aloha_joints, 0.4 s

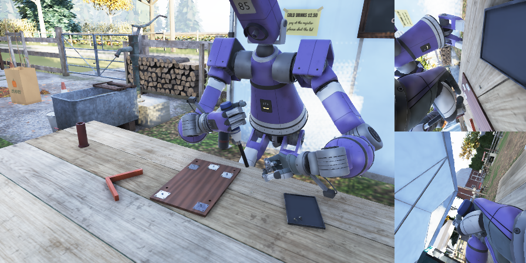R joints 62 9 -30 94 119 -48 27, 476 116 289, -53 76 38, 83 55 6, 0, tips 34 65 102, 20 38 68, 6 37 68, -9 33 62. L joints 59 42 -20 86 113 -98 -159, 473 167 78, 38 -80 -47, 92 38 9, 0, tips 17 -37 107, 18 -58 108, 7 -44 73, -10 -40 65. Torso joints 354. Base. Camera 1186 430 498, -77 -54 -35, -58 82 0
[1.028, 0.738, -0.347, 1.507, 1.965, -1.707, -2.770, 0.00, 0.017, -0.037, 0.107, 0.018, -0.058, 0.108, 0.007, -0.044, 0.073, -0.010, -0.040, 0.065, 1.076, 0.155, -0.527, 1.634, 2.069, -0.831, 0.465, 0.00, 0.034, 0.065, 0.102, 0.020, 0.038, 0.068, 0.006, 0.037, 0.068, -0.009, 0.033, 0.062, 0.354, 0.000, 0.000, 0.000]

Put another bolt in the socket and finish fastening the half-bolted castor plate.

[0.973, 0.809, -0.329, 1.669, 1.909, -1.585, -2.541, 0.05, 0.017, -0.033, 0.107, 0.018, -0.061, 0.108, 0.007, -0.044, 0.073, -0.010, -0.040, 0.066, 1.061, 0.481, -0.493, 1.892, 1.981, -0.715, 0.654, 0.00, 0.035, 0.066, 0.101, 0.022, 0.044, 0.057, 0.006, 0.044, 0.059, -0.010, 0.043, 0.053, 0.353, 0.000, 0.000, 0.000]
